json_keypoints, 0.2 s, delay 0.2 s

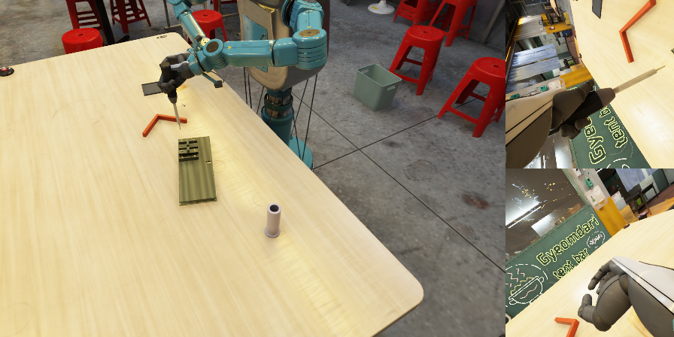R 504 -95 128, 62 76 -20, 77 -64 -4, 3, tips 18 34 107, 18 61 108, 6 43 74. L 644 266 258, 82 33 -46, -36 93 3, 0, tips 67 -96 78, 21 -31 72, 5 -29 60. Base. Camera 839 1181 833, -36 -61 -71, -87 50 1
{"right": {"points": [429.1, -186.4, 151.6, 494.6, -88.0, 128.1, 512.5, -102.8, 127.2], "thumb": [17.7, 33.8, 106.6], "index": [18.3, 60.8, 108.4], "middle": [5.9, 43.2, 73.7]}, "left": {"points": [545.9, 225.9, 313.6, 640.8, 275.2, 258.2, 648.1, 256.5, 257.7], "thumb": [66.9, -95.5, 78.2], "index": [21.3, -31.5, 71.6], "middle": [5.3, -29.3, 59.9]}, "base": [0.0, 0.0, 0.000]}

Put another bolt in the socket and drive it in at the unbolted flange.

{"right": {"points": [428.6, -186.1, 151.2, 494.2, -87.7, 127.7, 512.0, -102.6, 126.9], "thumb": [18.2, 33.0, 106.7], "index": [18.3, 60.7, 108.3], "middle": [5.8, 43.3, 73.9]}, "left": {"points": [551.1, 246.7, 274.9, 647.1, 298.7, 224.1, 654.5, 280.2, 223.2], "thumb": [64.7, -95.6, 79.9], "index": [21.1, -31.4, 64.8], "middle": [5.3, -34.9, 57.4]}, "base": [0.1, 0.0, 0.000]}
